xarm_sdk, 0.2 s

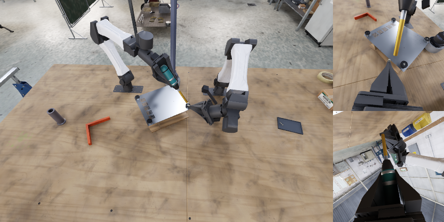R 277 18 261, 64 74 -21, -69 67 26, 33. L 329 105 156, -24 -81 -54, -93 35 -12, 0. Camera 806 51 719, -62 -8 -78, -8 100 -4
right.set_servo_cartesian([276.9, 17.7, 260.6, 128.3, 70.5, 175.9])
right.set_gripper_position(374)
left.set_servo_cartesian([328.8, 104.9, 155.8, -167.8, -56.4, -120.9])
left.set_gripper_position(0)

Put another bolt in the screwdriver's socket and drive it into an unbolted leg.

right.set_servo_cartesian([278.7, 17.5, 259.9, 137.4, 74.0, 190.0])
right.set_gripper_position(260)
left.set_servo_cartesian([330.9, 106.0, 155.9, -166.8, -57.9, -121.5])
